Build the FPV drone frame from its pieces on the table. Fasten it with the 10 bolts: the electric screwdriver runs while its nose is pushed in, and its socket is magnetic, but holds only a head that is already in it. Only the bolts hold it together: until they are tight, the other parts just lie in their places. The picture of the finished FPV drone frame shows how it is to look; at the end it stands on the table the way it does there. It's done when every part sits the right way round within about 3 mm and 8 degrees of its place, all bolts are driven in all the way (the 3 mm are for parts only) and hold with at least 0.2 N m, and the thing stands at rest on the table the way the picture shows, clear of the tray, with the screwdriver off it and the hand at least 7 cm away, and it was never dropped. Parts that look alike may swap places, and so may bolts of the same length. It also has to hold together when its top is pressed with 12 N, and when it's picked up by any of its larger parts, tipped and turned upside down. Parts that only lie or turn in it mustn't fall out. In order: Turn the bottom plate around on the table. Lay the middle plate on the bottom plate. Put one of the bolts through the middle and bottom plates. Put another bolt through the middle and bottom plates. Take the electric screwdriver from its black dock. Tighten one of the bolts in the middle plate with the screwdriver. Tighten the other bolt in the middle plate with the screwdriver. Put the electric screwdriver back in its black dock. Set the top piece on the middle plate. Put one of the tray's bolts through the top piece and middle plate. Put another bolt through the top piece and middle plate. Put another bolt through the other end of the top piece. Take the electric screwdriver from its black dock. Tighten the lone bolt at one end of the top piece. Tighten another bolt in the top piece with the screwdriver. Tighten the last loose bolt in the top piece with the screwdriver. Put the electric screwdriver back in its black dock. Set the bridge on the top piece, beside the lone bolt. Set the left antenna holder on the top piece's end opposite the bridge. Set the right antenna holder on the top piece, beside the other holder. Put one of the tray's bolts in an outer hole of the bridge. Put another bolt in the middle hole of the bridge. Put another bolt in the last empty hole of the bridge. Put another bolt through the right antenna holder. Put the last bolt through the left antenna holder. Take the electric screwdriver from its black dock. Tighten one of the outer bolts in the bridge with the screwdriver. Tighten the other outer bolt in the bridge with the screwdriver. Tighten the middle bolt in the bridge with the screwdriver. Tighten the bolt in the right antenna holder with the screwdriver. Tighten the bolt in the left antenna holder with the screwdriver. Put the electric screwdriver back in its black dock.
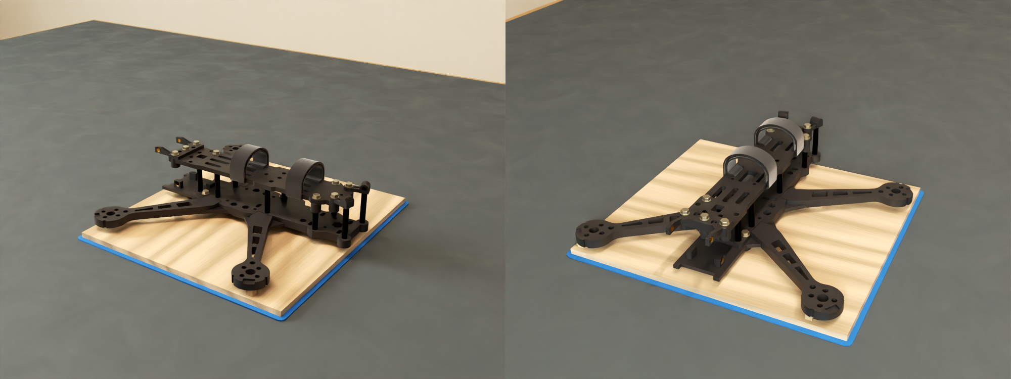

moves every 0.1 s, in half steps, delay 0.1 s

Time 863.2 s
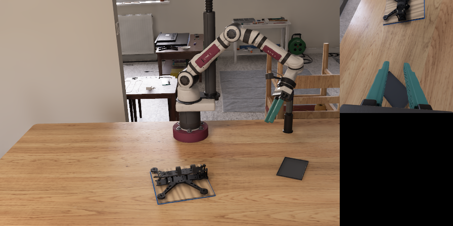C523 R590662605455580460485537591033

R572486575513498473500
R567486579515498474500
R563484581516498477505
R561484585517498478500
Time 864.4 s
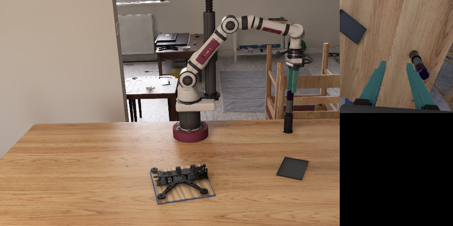C523 R623651661496600491490508599046

R513508562514496493500
R508512542509498497500
R503514521506500499500
R503510507
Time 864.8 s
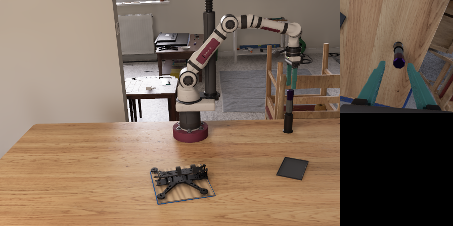C523 R626653672500600499488501599046

hold
R500502500
hold
hold
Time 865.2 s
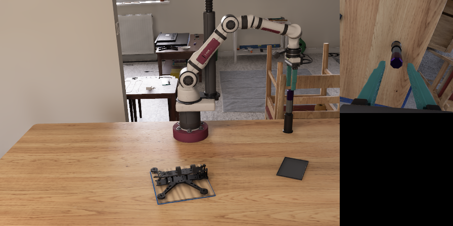C523 R626654673500600500488500599046

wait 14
R500506500
R500514500
R500528500
R500540500500498500500
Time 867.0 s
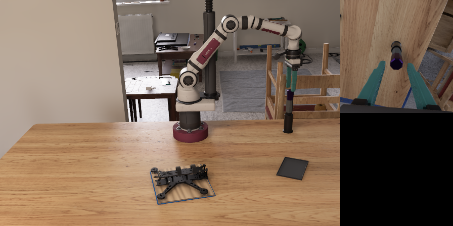C523 R626656673500600500488500599046

R500548500
R499550502
R499550502
R500550500
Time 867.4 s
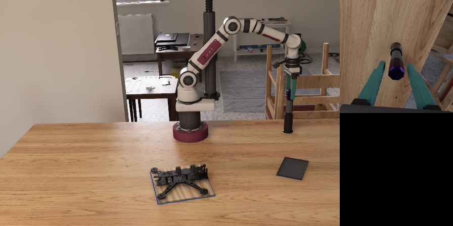C523 R626668673500600500487500599046

R500548500
R500548500
R500544500
R500542500
